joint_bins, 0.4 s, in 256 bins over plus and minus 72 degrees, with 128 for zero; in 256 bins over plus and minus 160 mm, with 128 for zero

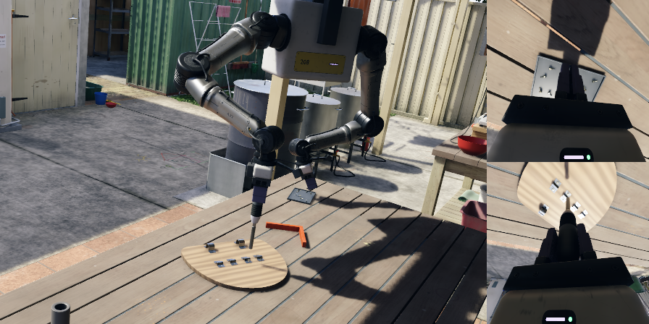R joints 53 57 -82 92 69 -69 -23, 480 -372 231, 0 -1 -100, 87 -49 0, 31. L joints -14 26 -89 99 -27 -97 -28, -23 135 52, 25 38 -89, 84 -54 0, 2. Torso joints 570. Base. Camera 1803 -1072 801, -86 41 -30, 39 91 13

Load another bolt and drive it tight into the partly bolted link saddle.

128 128 128 130 127 127 131 0 129 129 129 130 130 129 126 9 128 128 128 128
